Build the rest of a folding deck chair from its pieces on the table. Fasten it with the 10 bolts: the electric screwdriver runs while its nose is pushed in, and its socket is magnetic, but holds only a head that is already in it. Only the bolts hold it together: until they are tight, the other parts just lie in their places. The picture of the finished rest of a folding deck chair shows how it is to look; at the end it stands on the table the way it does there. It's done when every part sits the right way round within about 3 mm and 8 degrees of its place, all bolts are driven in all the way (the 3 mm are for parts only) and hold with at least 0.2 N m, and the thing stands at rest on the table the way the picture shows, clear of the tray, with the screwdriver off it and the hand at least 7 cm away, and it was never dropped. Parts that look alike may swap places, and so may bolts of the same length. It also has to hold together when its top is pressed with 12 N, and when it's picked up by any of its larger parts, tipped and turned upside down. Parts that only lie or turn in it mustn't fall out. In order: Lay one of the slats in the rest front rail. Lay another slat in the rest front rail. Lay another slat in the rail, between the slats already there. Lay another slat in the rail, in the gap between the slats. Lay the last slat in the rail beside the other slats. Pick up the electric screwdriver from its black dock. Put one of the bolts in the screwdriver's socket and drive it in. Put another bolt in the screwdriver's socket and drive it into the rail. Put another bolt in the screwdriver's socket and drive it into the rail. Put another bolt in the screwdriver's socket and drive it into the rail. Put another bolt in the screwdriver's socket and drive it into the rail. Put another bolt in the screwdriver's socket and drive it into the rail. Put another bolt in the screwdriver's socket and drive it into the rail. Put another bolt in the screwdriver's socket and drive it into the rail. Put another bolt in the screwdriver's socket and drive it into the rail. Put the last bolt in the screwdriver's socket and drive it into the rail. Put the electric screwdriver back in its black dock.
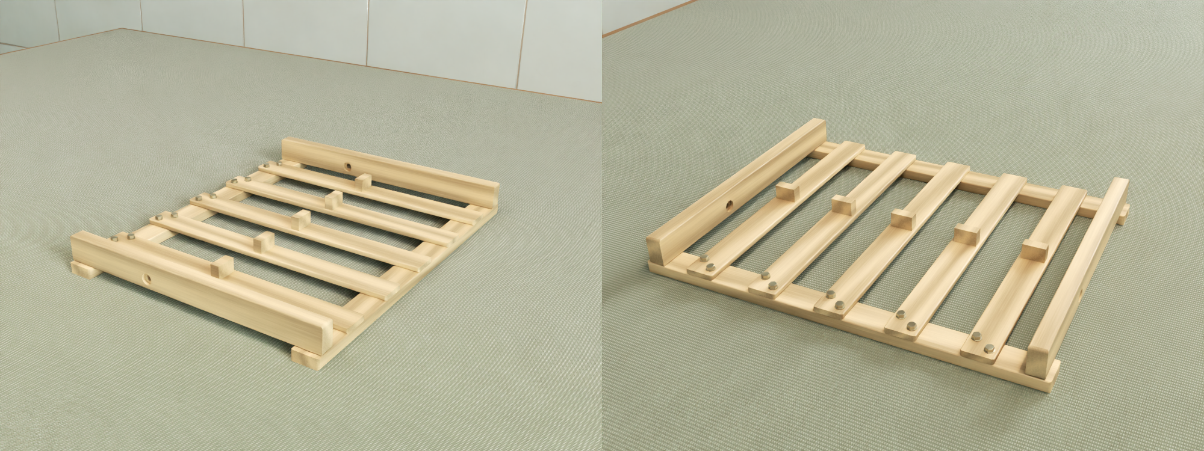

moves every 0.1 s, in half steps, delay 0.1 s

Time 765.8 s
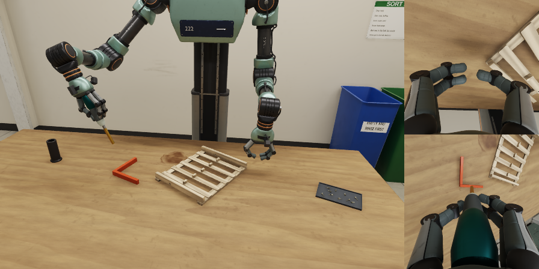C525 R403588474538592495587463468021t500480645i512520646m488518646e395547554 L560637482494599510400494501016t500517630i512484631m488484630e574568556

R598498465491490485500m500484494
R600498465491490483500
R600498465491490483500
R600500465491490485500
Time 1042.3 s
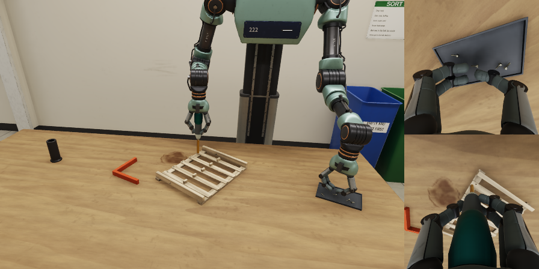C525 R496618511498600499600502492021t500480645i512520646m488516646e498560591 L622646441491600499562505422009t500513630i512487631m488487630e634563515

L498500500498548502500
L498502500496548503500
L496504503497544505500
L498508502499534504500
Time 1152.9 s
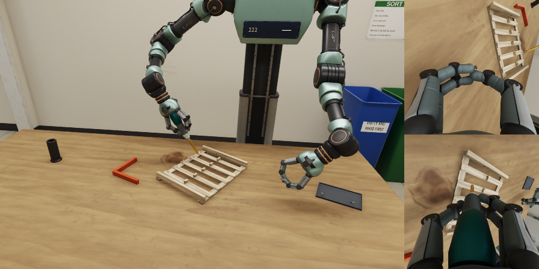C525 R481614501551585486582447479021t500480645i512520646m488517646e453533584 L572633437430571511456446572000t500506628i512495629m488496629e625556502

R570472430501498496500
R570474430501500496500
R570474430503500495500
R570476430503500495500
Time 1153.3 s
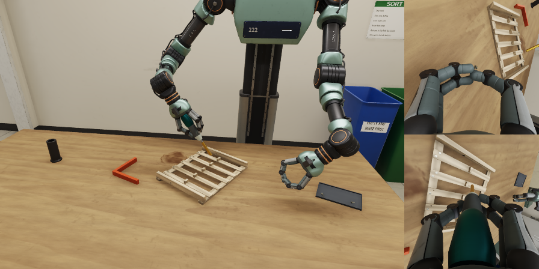C525 R495610487554583487581445478021t500480645i512520646m488517646e466550575 L572633437430571511456446572000t500506628i512495629m488496629e625556502

R569474428501498496500
R568476432501498496500
R570476430501498494500
R568478432503500495500
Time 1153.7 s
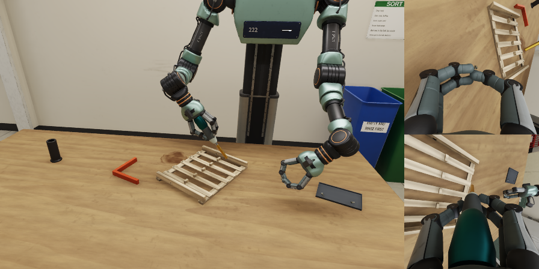C525 R509605472557581490579442478021t500480645i512520646m488516646e483561559 L572633437430571511456446572000t500506628i512495629m488496629e625556502

R566476431501500496500
R568474430501500496500
R566476433501500496500
R566476433503498495500
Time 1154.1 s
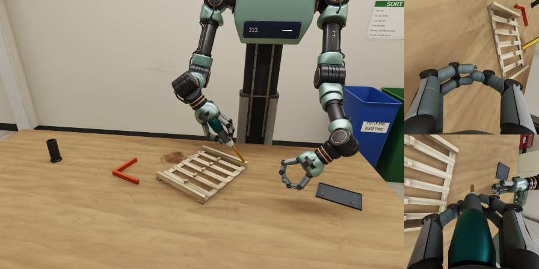C525 R523601457560580491577440477021t500480645i512520646m488516646e498564543 L572633437430571511456446572000t500506628i512495629m488496629e625556502

R566474431501498496500
R561476439501500496500
R553480449501500496500
R537486466 L501498504
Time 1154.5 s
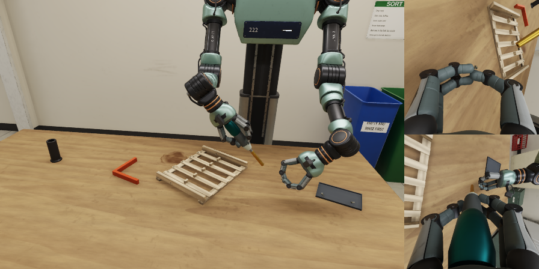C525 R536597443563578493575438477021t500480645i512520646m488516646e509561528 L572633437430571511456446572000t500506628i512495629m488496629e625556503

R523490480
R511494492m500486495
hold
hold
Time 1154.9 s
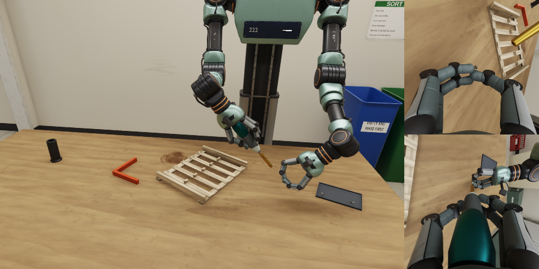C525 R540596439563577494574437477021t500480645i512520646m488516646e513559522 L572633437430571511456446572000t500506628i512495629m488496629e625556503

R500496502
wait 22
R500496502498498500500
R506502501492488501500 L500494502
R514508498482478503500 L498494502
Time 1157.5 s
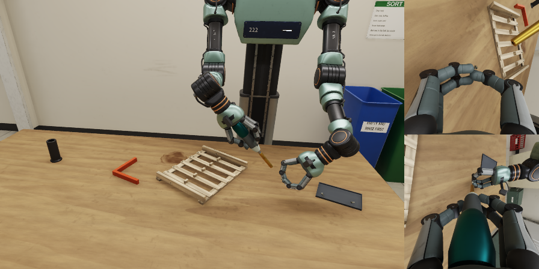C525 R540596439563577494574437478021t500480645i512520646m488516646e513559522 L572633437430571511456446572000t500506628i512495629m488496629e625556503

R524514496470464505500 L497492505
R528518496462456506500 L497492505
R528518496464458504500 L496490503
R524516496470466503500 L494490503
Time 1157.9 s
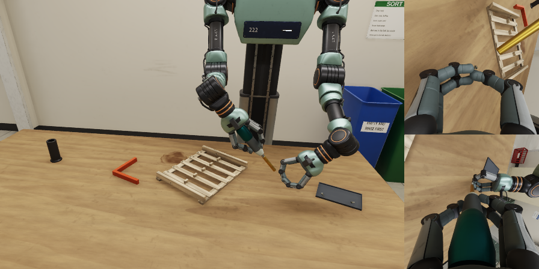C525 R544599438563578494578437501021t500480645i512520646m488516646e516558521 L572633437430571511456446572000t500506628i512495629m488496629e625556503

R518512497482478503500
R510508500 L496494503
hold
R501498504498500500500
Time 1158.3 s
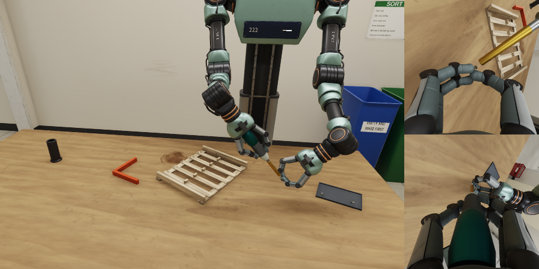C525 R548603437563578494576441528021t500480645i512520646m488516646e519557520 L571632437430571511456446572000t500506628i512495629m488496629e624557504

L501496504
hold
hold
hold
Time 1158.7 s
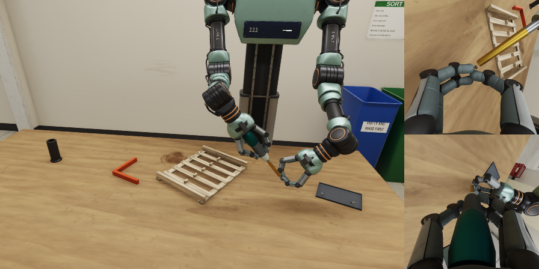C525 R548603437563578493576441529021t500480645i512520646m488516646e519558521 L571631437430571511456446572000t500506628i512495629m488496629e624557504

hold
L500498502
hold
hold
L502496502
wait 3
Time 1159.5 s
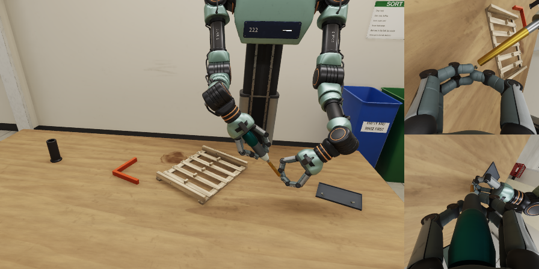C525 R548603437563578493576441529021t500480645i512520646m488516646e519558521 L571631437430571511456446572000t500506628i512495629m488496629e624557504

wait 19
L498496502
L498494500
L496492501
L496492501
L496492503
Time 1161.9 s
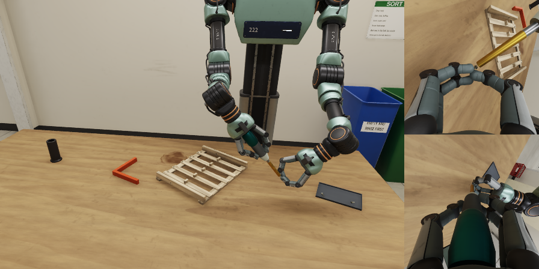C525 R548603437563578493576441529021t500480645i512520646m488516646e519558521 L571631436430571511456446572000t500506628i512495629m488496629e624556504

Ri500479492 L496492503
L496494503
hold
L498496502
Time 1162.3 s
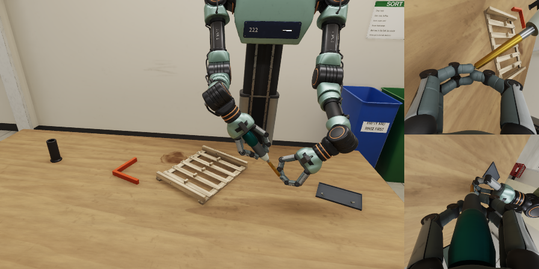C525 R548603437563578493576441529021t500480645i512520646m488516646e519558521 L570630436430571511456446572000t500506628i512495629m488496629e624557504

L498496502
hold
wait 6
L501496504
hold
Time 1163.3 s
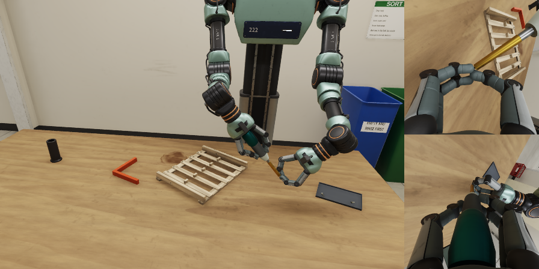C525 R548603437563578493576441529021t500480645i512520646m488516646e519558521 L569630436430571511456446572000t500506628i512495629m488496629e623556504

hold
hold
hold
hold
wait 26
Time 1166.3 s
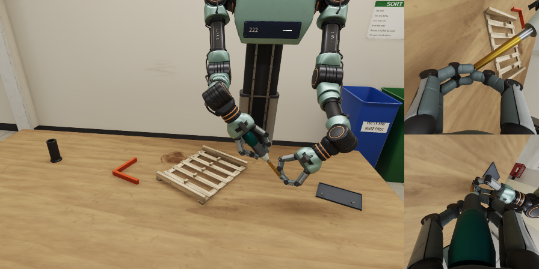C525 R548603437563578493576441529021t500480645i512520646m488516646e519558521 L569629436430571511456446572000t500506628i512495629m488496629e623557504

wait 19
Ri500479491
hold
hold
L498498502
Lm500501500
Lt500501500i500499500m500499500
Lt500502500i500498500m500498500
Lt500504500i500496500m500497500
Lt500505500i500495500m500496500
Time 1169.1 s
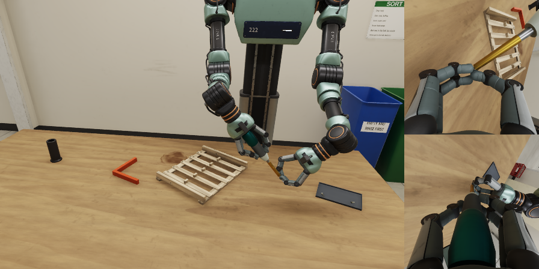C525 R548603437562578493576441529021t500480645i512519646m488516646e519558521 L569630436430571511456446572000t500507628i512495629m488495630e623556504

Lt500506501i500495501m500494501
Lt500506501i500496501
Lt500503501m500496501
hold
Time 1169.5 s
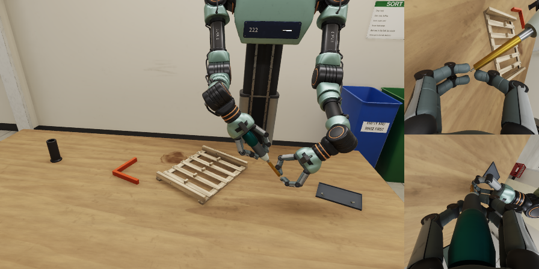C525 R548603437563578493576441529021t500480645i512519646m488516646e519558521 L569630436430571511456446572008t500514629i512489630m488489630e623557504

Lt500499500
L502496502
hold
R498494502 L511492502500500498500
R494492503 L519486503
R487486506500502502500 L536486500499500492500
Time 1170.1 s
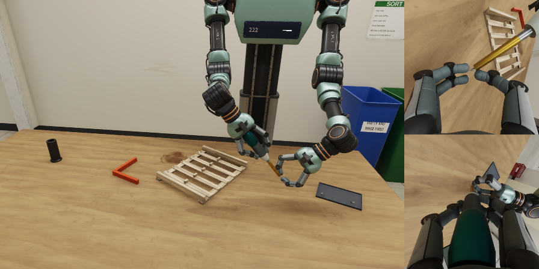C525 R548603437563578493576441529021t500480645i512519646m488516646e519558521 L570629436430571511456446572008t500513629i512488630m488488631e624557504

R476482514503502504500 L552488498497502484500
R462482526503502508500 L568498495498502474500
R448484539504504513500 L582510493497504466500
R434488553507508519500 L592518491496504460500
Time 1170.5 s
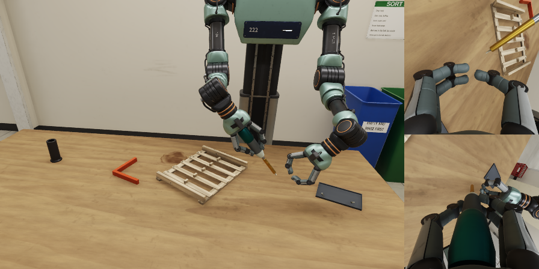C525 R544600439560579494578443527021t500480645i512519646m488516646e517559523 L580628435438578511451452573008t500513629i512488630m488488631e627558507

R427496564508510523500 L594520493495504458500
R422502571508510523500 L594524495495504456500
R421504574508512525500 L597526496497506454500
R418504572508512525500 L594524495497506454500
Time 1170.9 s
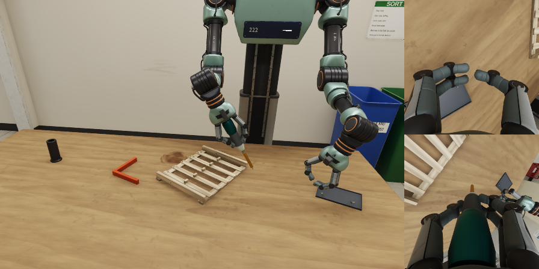C525 R531600449549587494586453520021t500480645i512519646m488516646e511563533 L597632434460591509443467575008t500513629i512488630m488488631e630559507

R420506570508512525500 L594524493495506456500
R420508570508512527500 L594526493495504456500
R420510572508512527500 L594526493497504456500
R421510574506512527500 L584524492498504460500
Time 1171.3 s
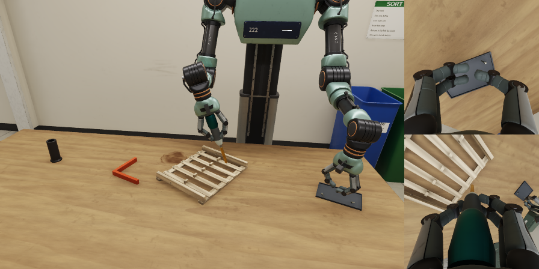C525 R512602465530595495595470509021t500480645i512519646m488516646e503566545 L620639432494600508439491578008t500513629i512488630m488488631e632558505

R421512574506512525500 L568522495497504466500
R421514574504514526500 L548516498496504476500
R424516571504512526500 L529510501498502486500
R435520563504510522500 L514504500
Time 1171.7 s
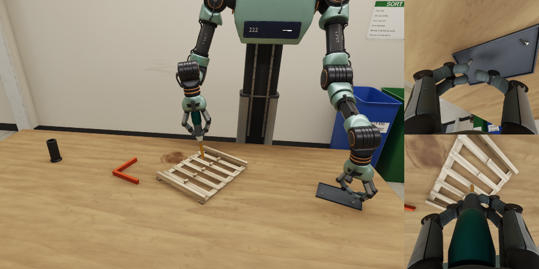C525 R495605480512599497599488499021t500480645i512519646m488516646e492565560 L635644430518598506440506580008t500513629i512488630m488488631e632556502

R451522548503508518500 L504502501500500498500
R469524531502506512500
R484522517
R495516507500502502500
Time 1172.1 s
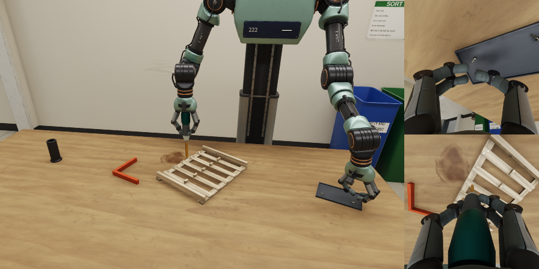C525 R484610490499600499600501493021t500480645i512519646m488516646e485562570 L637644430521598505441508580008t500513629i512488630m488488631e632556501

R498508502
hold
hold
R502496502
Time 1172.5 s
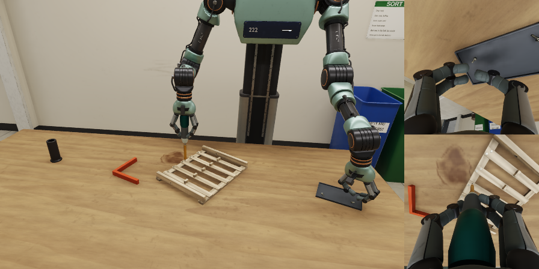C525 R483613491498600499600501492021t500480645i512519646m488516646e485562571 L637644430521598505441508580008t500513629i512488630m488488631e632556502

hold
hold
hold
hold
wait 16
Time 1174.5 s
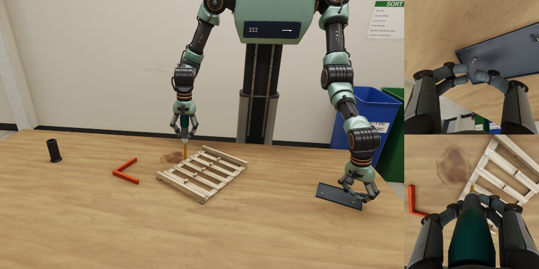C525 R483613490498600499600501492021t500480645i512519646m488516646e485562571 L637645430521598505441508580008t500513629i512488630m488488631e632556502

hold
hold
hold
hold
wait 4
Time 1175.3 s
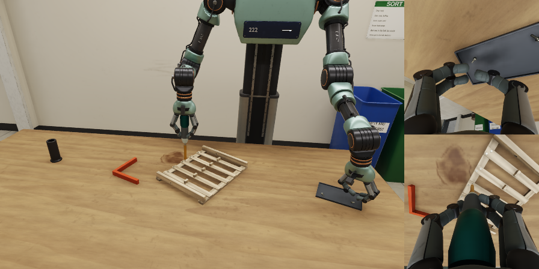C525 R483613490498600499600501492021t500480645i512519646m488516646e485562571 L637645430521598505441508580008t500513629i512488630m488488631e632556502

hold
hold
hold
hold
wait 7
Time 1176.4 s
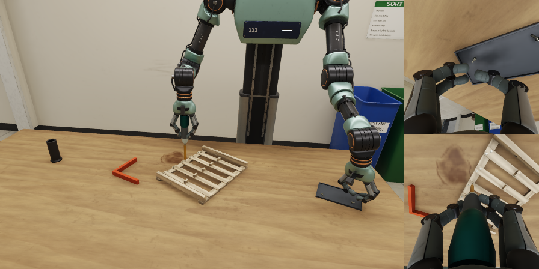C525 R483613490498600499600501492021t500480645i512519646m488516646e485562571 L637645430521598505441508580008t500513629i512488630m488488631e632556502

hold
hold
hold
hold
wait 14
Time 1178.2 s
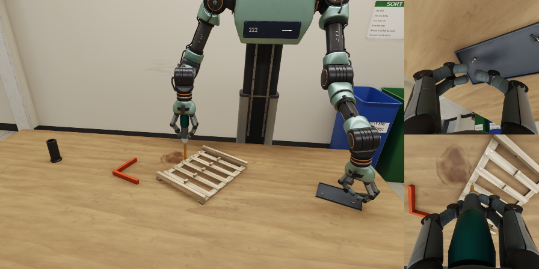C525 R483613490498600499600501492021t500480645i512519646m488516646e485562571 L637645430521598505441508580008t500513629i512488630m488488631e632556502

R501498504 L500498502500496500500
R501500508 L500500502498490502500
R501500508 L500504502497482505500
R503500506 L501508504497474507500
R503500504 L501508504497470509500
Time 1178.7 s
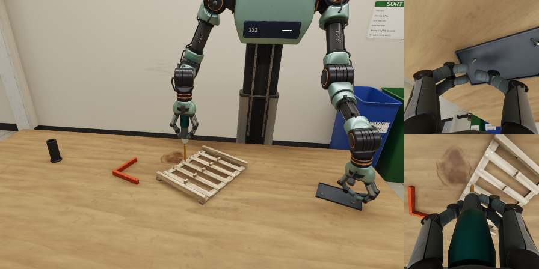C525 R483614491498600499600501492021t500480645i512519646m488516646e485562572 L636645430519598506435508576008t500513629i512488630m488488631e632555501

R503500504 L500508502497470509500
L500510502497476509500
R501498504 L500510500497486505500
L501510504498494502500
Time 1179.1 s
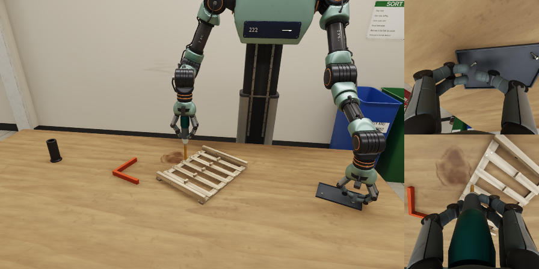C525 R483614492498600499600502492021t500480645i512519646m488516646e485562572 L636647430512599507421505561008t500513629i512488630m488488631e634554499

L500508502
R500496502 L500504502
R500496500
hold
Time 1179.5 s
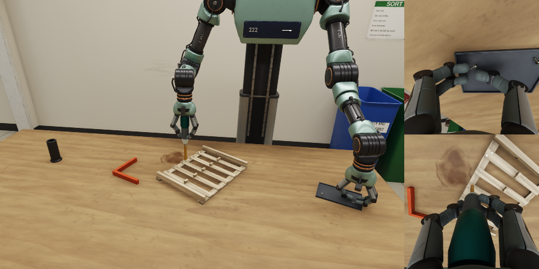C525 R483614492498600499600501492021t500480645i512520646m488516646e485562572 L636649430511599507420504559008t500513629i512488630m488488631e634553498

R502496502
hold
R503496504
hold
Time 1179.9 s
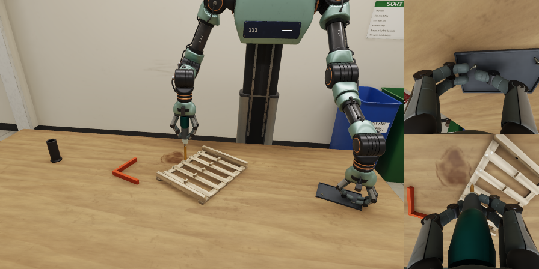C525 R483614492498600499600501492021t500480645i512520646m488516646e486562572 L636649430511599507420504559008t500513629i512488630m488488631e634553498

R500498502
hold
R500500502
hold
hold
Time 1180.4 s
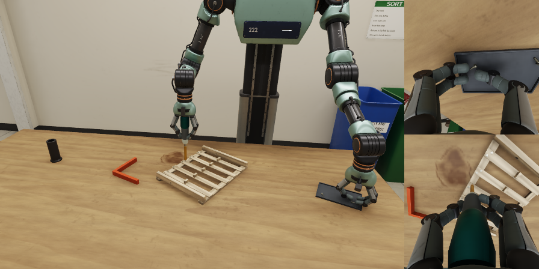C525 R483615492498600499600501492021t500480645i512520646m488516646e486562572 L636649430511599507420504559008t500513629i512488630m488488631e634553498

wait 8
Rt500522491i500480492
R502504502t500517494i500484494m500490497
R502512502t500513496i500487495m500494498
R500518502t500510497i500489496m500496499
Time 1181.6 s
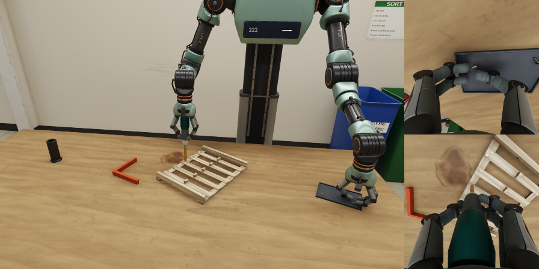C525 R483616492498600499600501492021t500480645i512520646m488517646e486562572 L636649430511599507420505559008t500513629i512488630m488488631e634553498

R500520502t500508498i500491497m500498499
R500516502t500507498i500493498
Rt500506499m500499500
Rt500506498i500496499m500498499
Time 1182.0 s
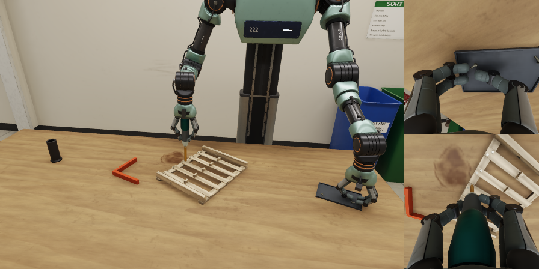C525 R483617492498600499600502492022t500480646i512520646m488517646e487562572 L636649431510599507420504559008t500513629i512488630m488488631e634553498

hold
R499514504i500496500m500499500
Rt500505499
R501512504t500510497i500492499m500495499
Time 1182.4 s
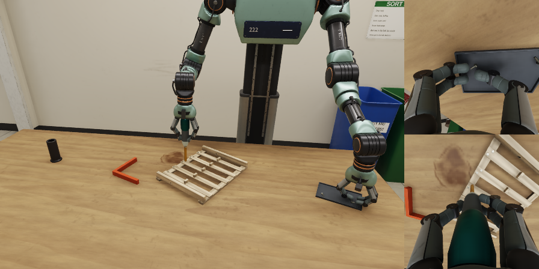C525 R483617491498600499600502492022t500480645i512521646m488517646e487562572 L636649430511599507420504559008t500513629i512488630m488488631e634553497

R501510504t500518493i500485495m500488496
R501508504t500524489i500481493m500484494
R499508504t500524489i500481493
hold
